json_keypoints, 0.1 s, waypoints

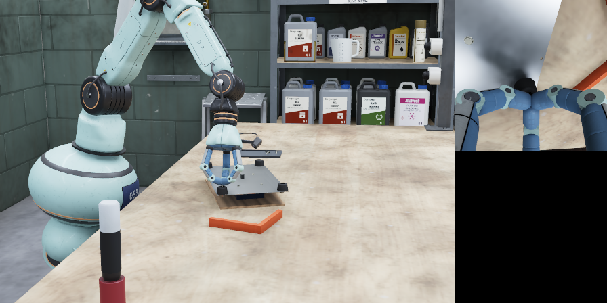R 382 -324 823, 0 -34 -94, 1 -94 34, 0, tips 0 -8 133, 7 4 133, -7 4 132. Base. Camera 685 -1849 1244, -18 96 -21, 98 18 -1
{"arm": {"points": [382.5, -283.1, 936.3, 382.2, -314.2, 820.0, 382.4, -333.1, 826.8], "thumb": [0.0, -8.1, 133.0], "index": [7.2, 3.7, 132.6], "middle": [-6.8, 4.0, 132.3]}, "base": [0.0, 0.0, 0.000]}

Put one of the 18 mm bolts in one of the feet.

{"arm": {"points": [382.4, -283.1, 936.3, 382.2, -310.0, 818.5, 382.5, -337.4, 828.4], "thumb": [0.0, -13.6, 132.9], "index": [11.8, 6.3, 132.6], "middle": [-11.4, 6.5, 132.3]}, "base": [0.0, -0.6, 0.000]}
